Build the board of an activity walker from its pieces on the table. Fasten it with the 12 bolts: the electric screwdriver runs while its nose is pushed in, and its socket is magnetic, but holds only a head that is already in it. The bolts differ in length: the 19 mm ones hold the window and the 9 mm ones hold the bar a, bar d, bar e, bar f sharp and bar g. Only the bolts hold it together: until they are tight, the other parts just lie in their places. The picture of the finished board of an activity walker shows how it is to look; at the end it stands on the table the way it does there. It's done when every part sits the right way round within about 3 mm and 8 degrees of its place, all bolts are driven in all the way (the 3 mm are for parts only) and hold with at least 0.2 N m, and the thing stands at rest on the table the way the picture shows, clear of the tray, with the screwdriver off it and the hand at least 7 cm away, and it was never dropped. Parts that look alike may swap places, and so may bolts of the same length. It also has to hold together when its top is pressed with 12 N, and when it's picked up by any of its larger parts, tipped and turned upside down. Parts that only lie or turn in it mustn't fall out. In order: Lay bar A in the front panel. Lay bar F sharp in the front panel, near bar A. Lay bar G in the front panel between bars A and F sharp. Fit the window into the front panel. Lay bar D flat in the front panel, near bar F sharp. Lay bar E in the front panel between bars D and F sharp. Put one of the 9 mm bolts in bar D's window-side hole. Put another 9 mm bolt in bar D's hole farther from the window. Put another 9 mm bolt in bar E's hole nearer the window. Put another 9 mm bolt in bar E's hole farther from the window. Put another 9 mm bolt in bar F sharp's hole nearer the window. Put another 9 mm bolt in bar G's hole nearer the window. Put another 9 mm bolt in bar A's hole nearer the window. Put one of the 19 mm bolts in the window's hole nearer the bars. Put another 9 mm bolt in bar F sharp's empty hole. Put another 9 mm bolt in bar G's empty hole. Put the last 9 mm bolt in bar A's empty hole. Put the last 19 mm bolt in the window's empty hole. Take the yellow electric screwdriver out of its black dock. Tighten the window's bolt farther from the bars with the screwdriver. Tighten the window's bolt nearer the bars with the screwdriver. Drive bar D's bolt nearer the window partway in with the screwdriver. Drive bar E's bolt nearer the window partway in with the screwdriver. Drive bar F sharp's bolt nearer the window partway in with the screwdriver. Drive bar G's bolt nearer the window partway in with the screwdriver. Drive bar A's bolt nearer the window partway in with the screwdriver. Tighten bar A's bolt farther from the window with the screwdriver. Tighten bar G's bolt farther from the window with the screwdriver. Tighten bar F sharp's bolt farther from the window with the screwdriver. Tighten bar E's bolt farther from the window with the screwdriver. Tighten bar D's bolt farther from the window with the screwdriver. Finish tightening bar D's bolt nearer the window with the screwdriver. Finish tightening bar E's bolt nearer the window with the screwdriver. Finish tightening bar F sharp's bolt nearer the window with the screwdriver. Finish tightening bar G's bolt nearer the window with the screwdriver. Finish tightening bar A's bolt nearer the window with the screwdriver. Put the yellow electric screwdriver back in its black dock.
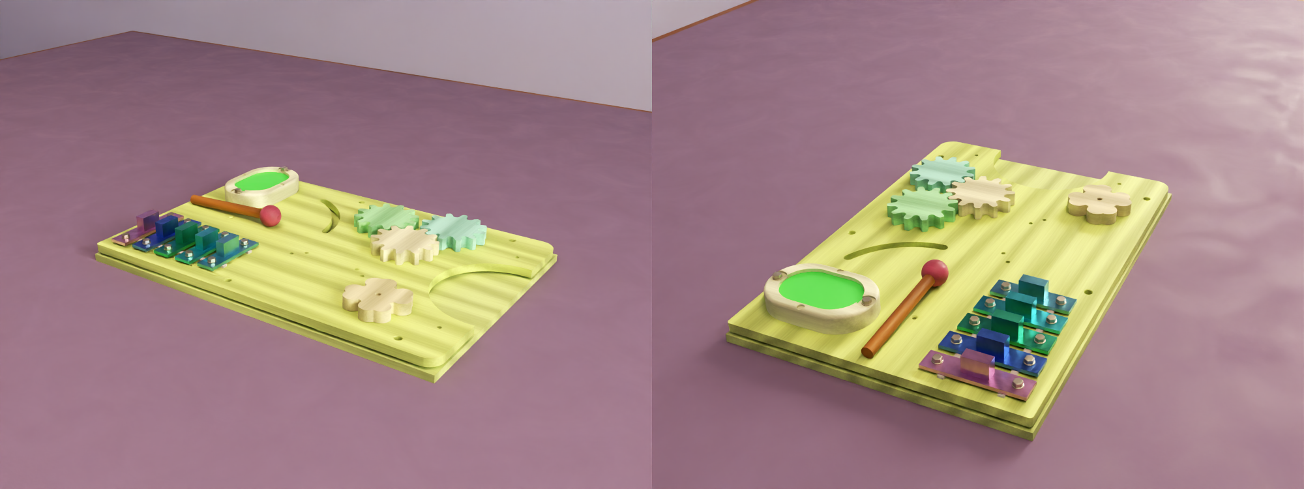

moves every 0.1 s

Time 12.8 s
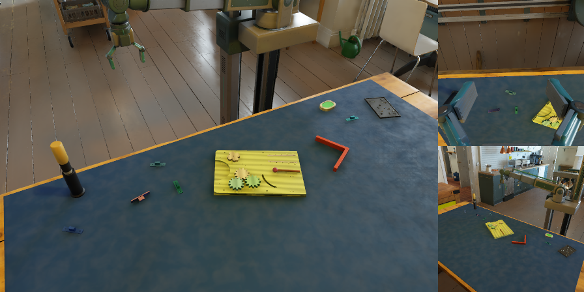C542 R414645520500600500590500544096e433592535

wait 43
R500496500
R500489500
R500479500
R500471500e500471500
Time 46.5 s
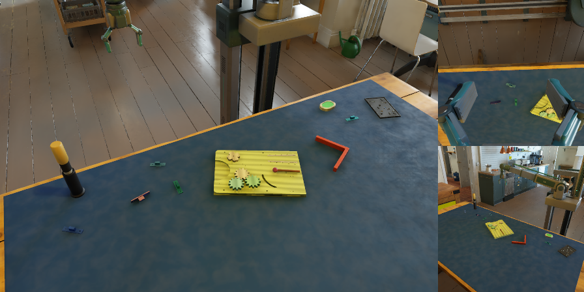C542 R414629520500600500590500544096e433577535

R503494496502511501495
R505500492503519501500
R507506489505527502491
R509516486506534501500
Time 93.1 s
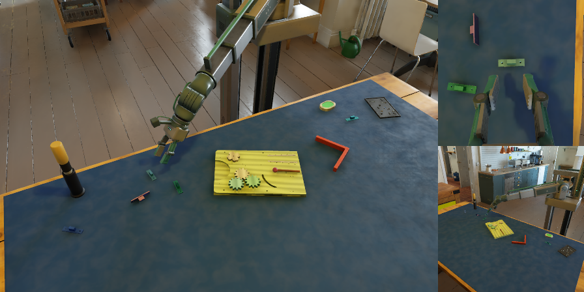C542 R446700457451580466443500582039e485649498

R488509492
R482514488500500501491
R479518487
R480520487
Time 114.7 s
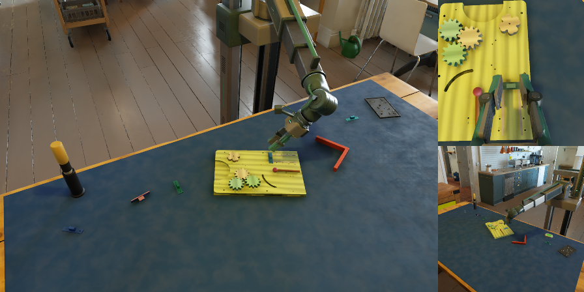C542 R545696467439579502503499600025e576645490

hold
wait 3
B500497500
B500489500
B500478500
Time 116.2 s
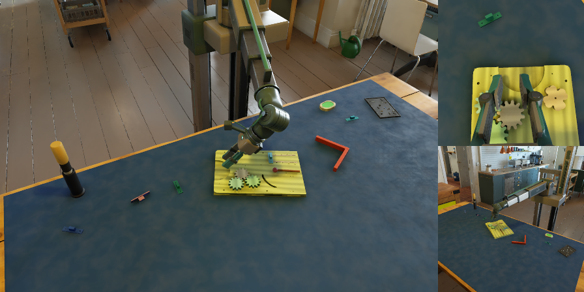C542 R500696445439579502503499600025e535645470

B500432499
B500435500
B500440500
B500448500
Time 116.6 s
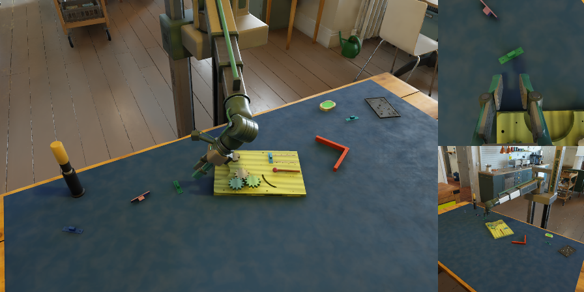C542 R476696433439580502503499600025e510645458

B500457499
B500466499
B500476500
B500488500
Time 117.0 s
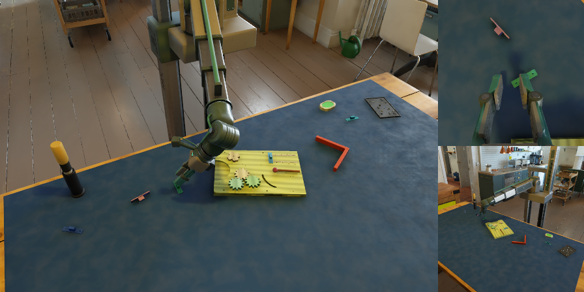C542 R464696428439580502503499600025e497645451

hold
hold
hold
hold
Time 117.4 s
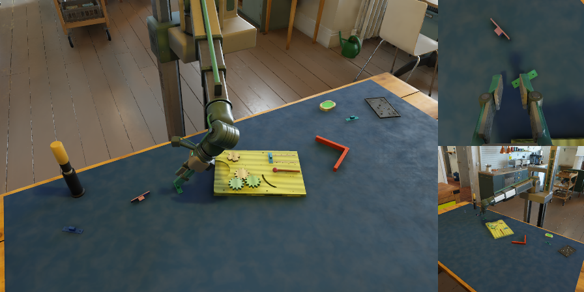C542 R464696428439579502503499600025e496645451

hold
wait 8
R500500500500500500504
R501500502500498500500
R502499504500496500500
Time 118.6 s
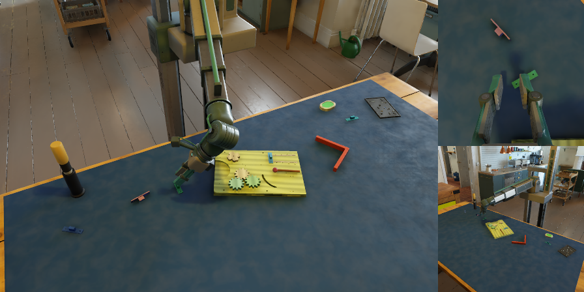C542 R464696428439579502503499600027e496645451

R505499510500490500500
R509499516500484500505
R512500523500478500500
R514500527500475499500
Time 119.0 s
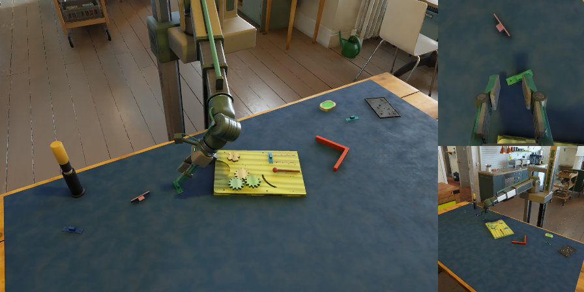C542 R467696432440579493487499599034e498644461

R514502526500475499500
R512503522500478499500
R509505516500484500500
R505505509500490500505
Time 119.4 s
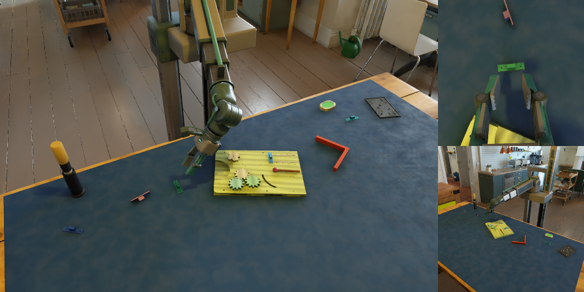C542 R471696440444580477461499592034e499644477

R502504504
hold
R500502501500500500497
hold
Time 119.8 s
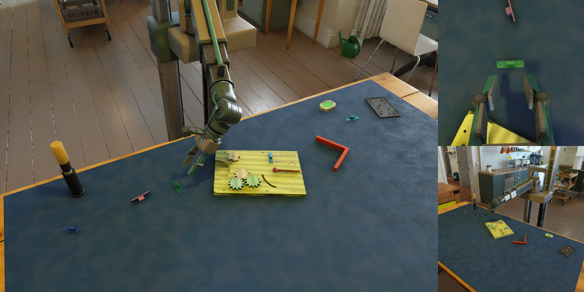C542 R472697441445580475458499591039e499645480

hold
R500500500
hold
hold
hold
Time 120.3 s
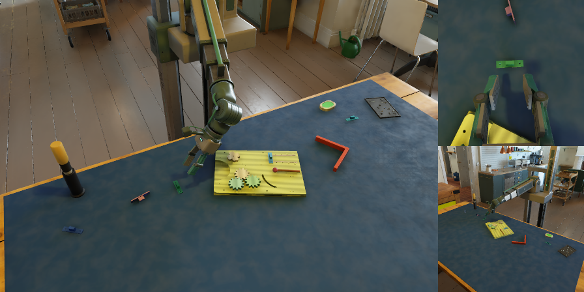C542 R472698441445580475458499591036e499645480

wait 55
R498502499
R496504498500500500496
R491509495
R487514493500500500493
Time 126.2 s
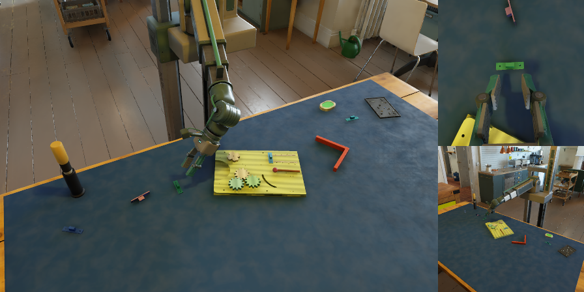C542 R470699441445580475458499591030e498646479

R483519490
R481521489500499500500
R482521490
R485519492
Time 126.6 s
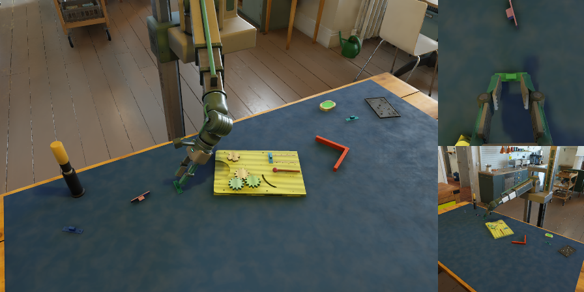C542 R464706437445580475457499590029e493652476

R489516495
R492512496
R495509498
R497506499500500500485
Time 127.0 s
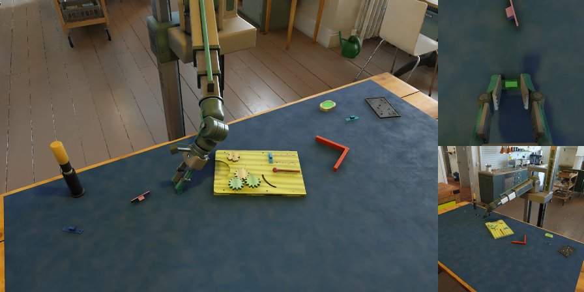C542 R461711436445580475457499590029e490656474

hold
hold
hold
hold
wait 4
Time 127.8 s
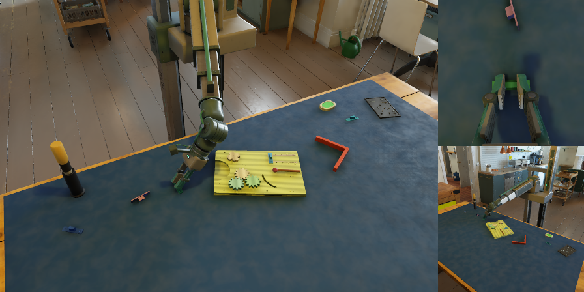C542 R461711436445580475457499590017e490657474

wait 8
R500498500
R500495500
R501488500
R502482501
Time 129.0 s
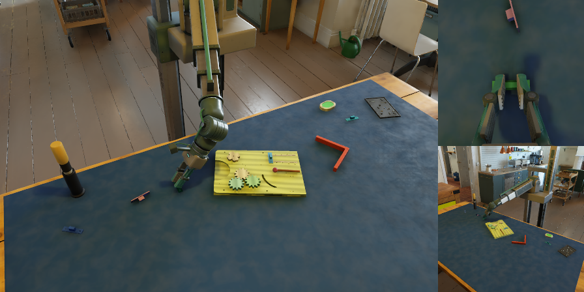C542 R461709436445580475457499590017e490656474

R509477504500502500500
R518476508500503500500
R531478513499505500500
R541484516500506500500
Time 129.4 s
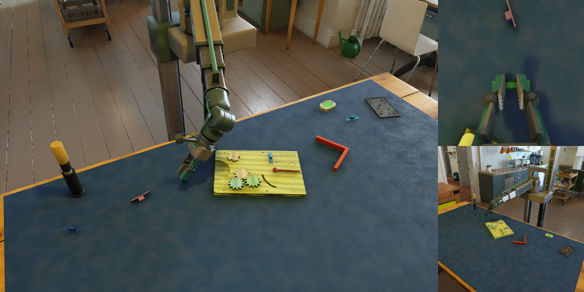C542 R468701439444580476460500592017e494649476

R551489518500507500500
R557493519500508500500
R561496520500509500500
R562497520500509500500
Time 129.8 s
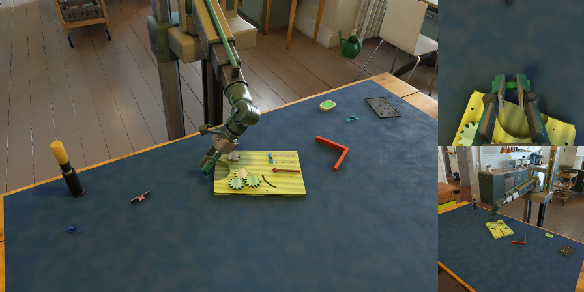C542 R487698445442579481469500595017e511646479

R562497521501510499500
R562496522501510499500
R562496522500510499500
R563497521500509500500
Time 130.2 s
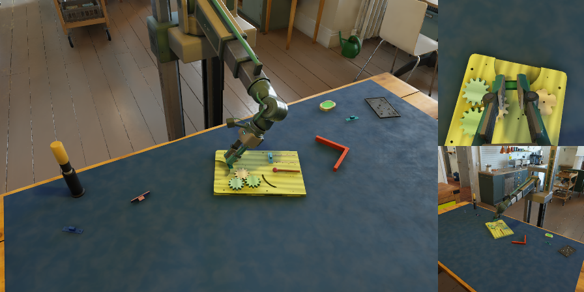C542 R508697452441580488480500598017e529645481

R563498520500509500500
R563498519501509500500
R562498519501509499500
R562498519501509499500
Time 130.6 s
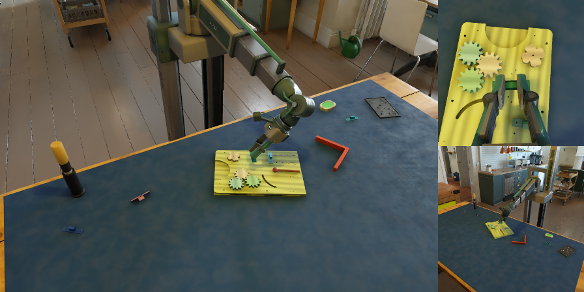C542 R530696459440580494490500600017e549645482

R560498519500509500500
R558499518500509500500
R551502516500508500500
R541507513501506499500
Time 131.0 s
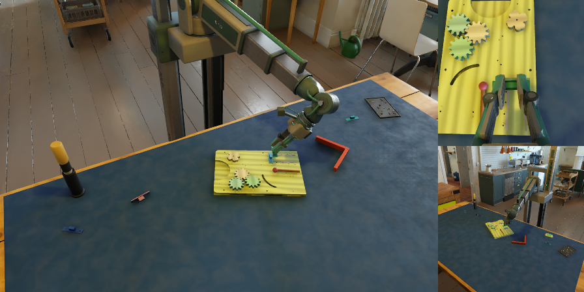C542 R549696465439579500500500600017e566645484

R528511509501504499500
R517515504
R509513502500502500500
R504511500
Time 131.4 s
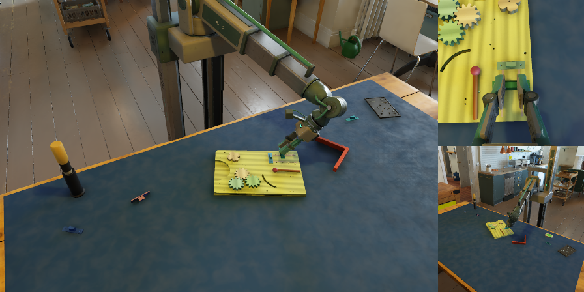C542 R555700466440580502503499600017e573648484

hold
hold
R500501500
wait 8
R500503499500499499500
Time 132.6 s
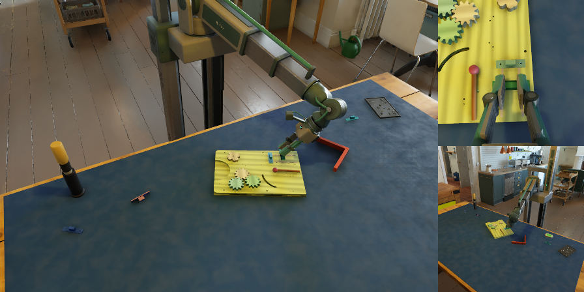C542 R555702466440580503504499600017e574650483

R501506499501499499500
R501508499
R502509500
R501508500
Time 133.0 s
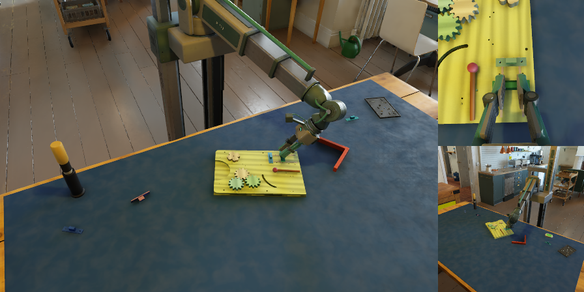C542 R555704466440580503503499600017e574652483

R501508500
hold
R500503500
hold
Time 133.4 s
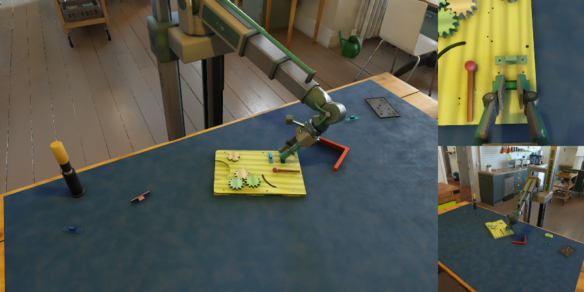C542 R555706466440580503503499600017e574653483

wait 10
R500501500
R500502500
R500503500
R500503500
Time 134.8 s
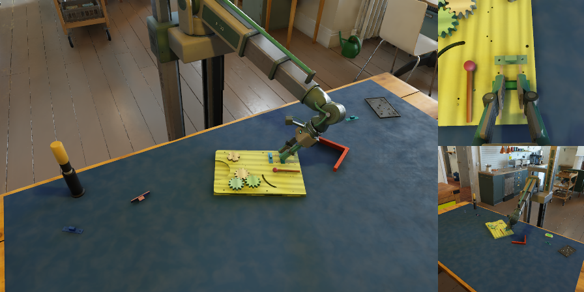C542 R555707466440580503503499600017e574654483

R500503500
hold
hold
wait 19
R500501500500500500515
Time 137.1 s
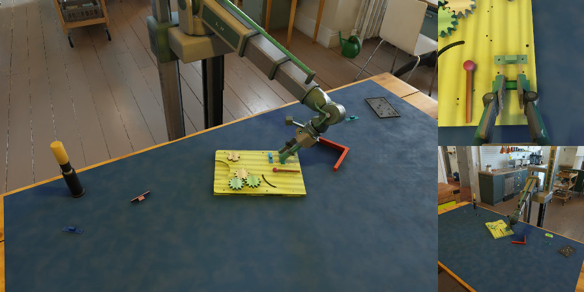C542 R555707466440580503503499600017e574654483

R500501500500500500508
hold
hold
hold
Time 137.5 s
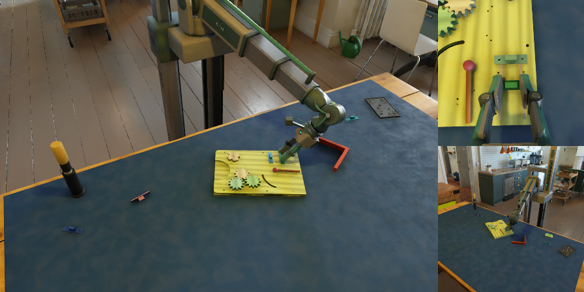C542 R555707466440580503503499600025e574655483

hold
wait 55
R500499500
R500497500
R500494500
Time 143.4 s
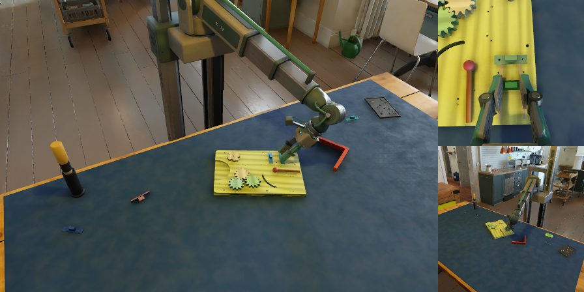C542 R555707466440580503503499600025e574654483

R500488500500500499500
R503482501500501498500
R510478506500504495500
R519478511500508491500
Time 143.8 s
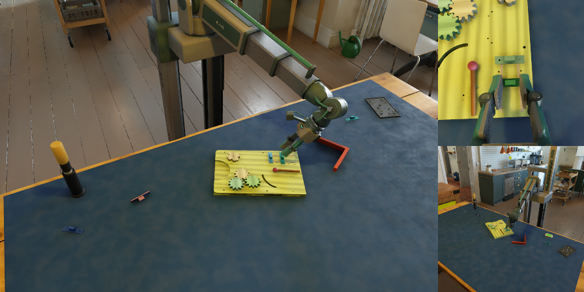C542 R557701467443582504505499600025e574649483

R531482518498512485500
R542487523497516480500
R551493529495520477500
R557496533494523476500
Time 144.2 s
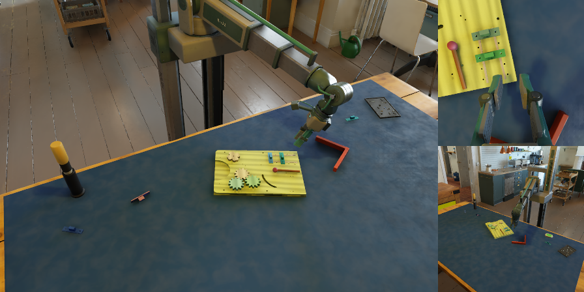C542 R571697475464593509524500597025e575640487

R560498535494524479500
R561499536494524484500
R560500536496524490500
R560500536497525494500
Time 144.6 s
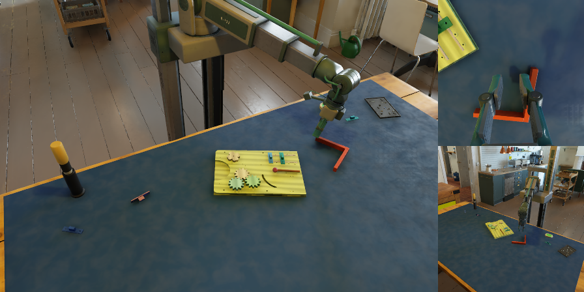C542 R592696487483598509550500587025e582636497

R559500535499525497500
R560499534501525500504
R560499535504524503500
R560499536507524506500
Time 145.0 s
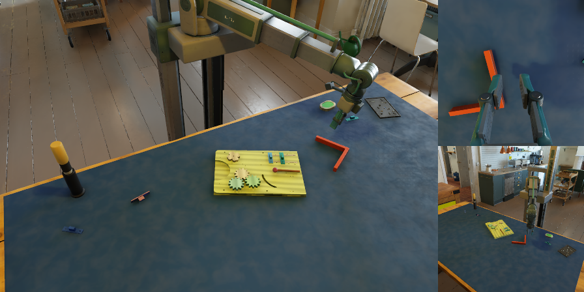C542 R612696498486598515573500569030e598636504

R559500538512524509500
R559500538516524511505
R557500537520523512500
R552500533522521512500
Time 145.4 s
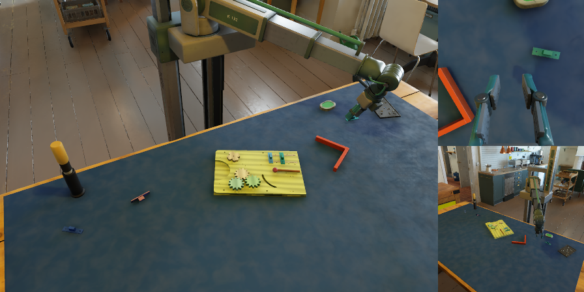C542 R632696511481591537589500546034e620639504

R543502527521517509500
R533503520517514507500
R522505513512509504500
R512505507507505502505
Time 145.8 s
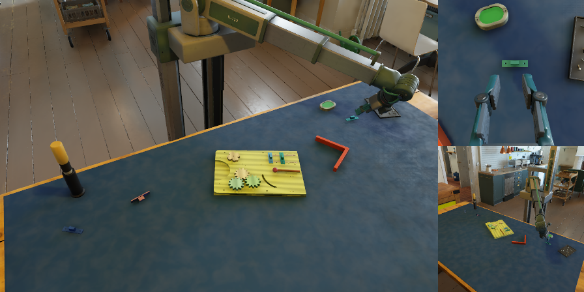C542 R643697518481581556595500532034e633645499

R505505503
hold
hold
R500500500500500500505
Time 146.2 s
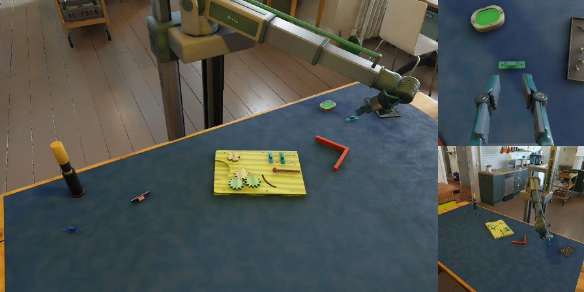C542 R644698518482580557595500531034e634647499

R500500500500500500505
hold
R500500500500500500497
hold
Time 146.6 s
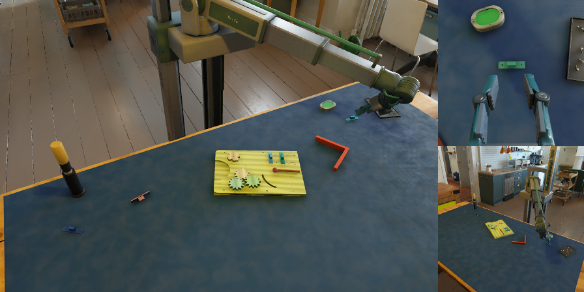C542 R644698518482580557595500531035e634647499

hold
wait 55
R500500500500500500503
R499502502
R498506505500501500495
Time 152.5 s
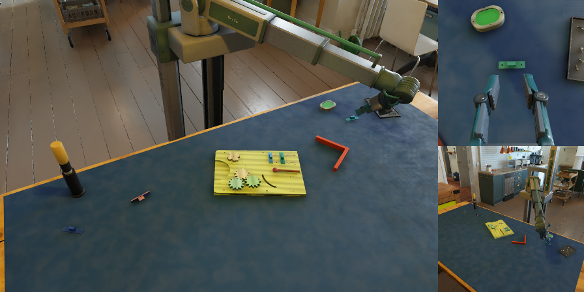C542 R644698518482580557595500531036e634647499

R497512512
R495519518500501500493
R494523522500501500500
R493525521
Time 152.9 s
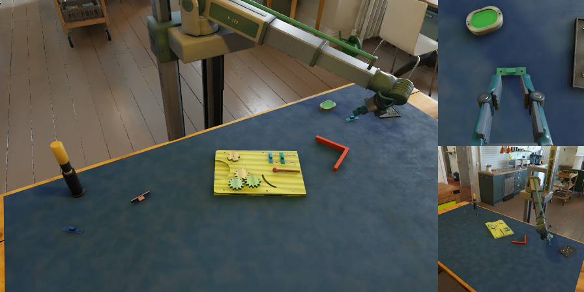C542 R643702522482580558595500530028e632652503

R494522518500501500500
R496518513
R498513509
R499509505500501500486
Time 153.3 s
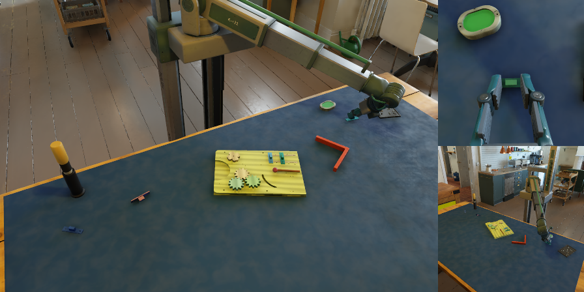C542 R641710528483580558596500529028e630658508

R499505502
hold
hold
R500500500
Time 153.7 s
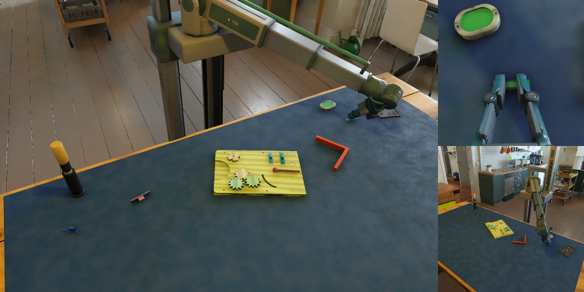C542 R641711529483580558596500528017e630659508

hold
R500500500500500500496
hold
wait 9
R500498500
